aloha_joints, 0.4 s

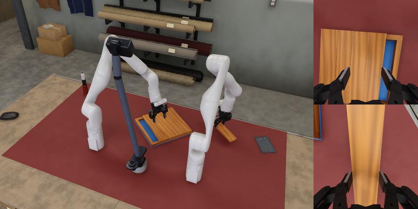R joints 1 34 20 109 -28 42 91, 486 -389 849, 4 13 -99, 80 -60 -4, 59. L joints 21 31 -27 112 3 33 81, 345 0 879, -6 -24 -97, -80 59 -9, 72. Camera -997 -499 2074, 74 29 -60, 37 -93 1
[0.362, 0.536, -0.476, 1.946, 0.046, 0.582, 1.415, 0.84, 0.011, 0.585, 0.353, 1.906, -0.495, 0.738, 1.587, 0.69]

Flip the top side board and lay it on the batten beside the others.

[-0.074, 0.683, -0.735, 1.770, -0.235, 0.787, 1.697, 0.87, -0.186, 0.521, 0.183, 1.935, -0.737, 0.879, 1.807, 0.63]
